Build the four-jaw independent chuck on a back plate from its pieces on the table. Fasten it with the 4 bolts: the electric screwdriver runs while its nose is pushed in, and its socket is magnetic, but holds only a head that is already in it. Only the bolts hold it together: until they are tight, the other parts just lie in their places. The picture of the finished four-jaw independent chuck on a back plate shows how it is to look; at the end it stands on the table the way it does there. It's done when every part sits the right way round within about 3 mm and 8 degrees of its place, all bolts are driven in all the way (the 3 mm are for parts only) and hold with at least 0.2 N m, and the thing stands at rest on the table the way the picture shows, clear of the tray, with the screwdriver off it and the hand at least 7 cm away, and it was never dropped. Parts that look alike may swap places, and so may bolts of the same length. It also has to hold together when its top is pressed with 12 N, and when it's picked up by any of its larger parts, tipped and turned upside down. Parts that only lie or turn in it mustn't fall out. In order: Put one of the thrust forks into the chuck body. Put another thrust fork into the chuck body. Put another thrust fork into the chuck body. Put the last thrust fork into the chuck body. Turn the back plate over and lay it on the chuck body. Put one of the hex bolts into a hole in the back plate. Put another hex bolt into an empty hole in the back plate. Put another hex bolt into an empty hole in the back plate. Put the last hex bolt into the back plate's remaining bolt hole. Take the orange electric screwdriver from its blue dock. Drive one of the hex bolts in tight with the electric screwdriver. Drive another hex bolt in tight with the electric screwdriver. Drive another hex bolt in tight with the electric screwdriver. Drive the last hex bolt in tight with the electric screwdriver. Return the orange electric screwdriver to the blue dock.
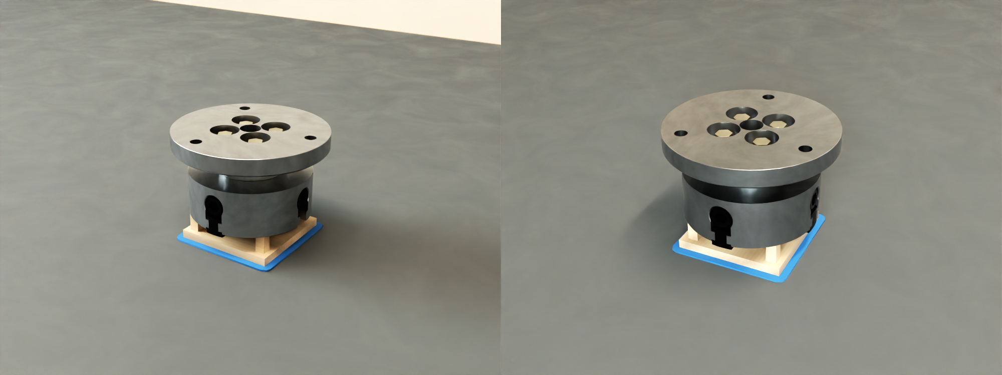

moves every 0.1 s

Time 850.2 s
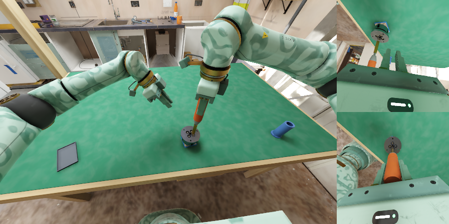C548 R530572320502600497543502590033e598532302 L502585340562578491514501599015e417549293

hold
hold
hold
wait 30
R501501500
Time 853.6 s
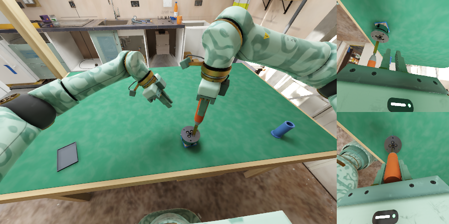C548 R530572320502600496543502590033e598532302 L502585340562578491514501599015e417549293

R501503500
R501503500
R500502499
R500502499
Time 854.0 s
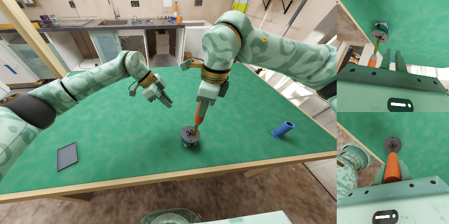C548 R531573320502600496543502590033e599533302 L502585340562578491514501599015e417549293

R500503499
R500502499
R500502499
R500503499
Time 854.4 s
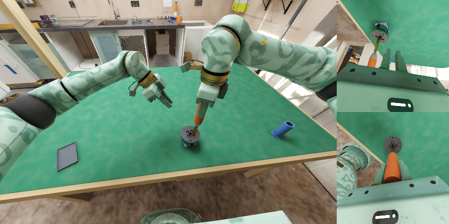C548 R531575320502600497543502590033e599533302 L502585340562578491514501599015e417549293

R500504500
hold
R500503499
R500504499
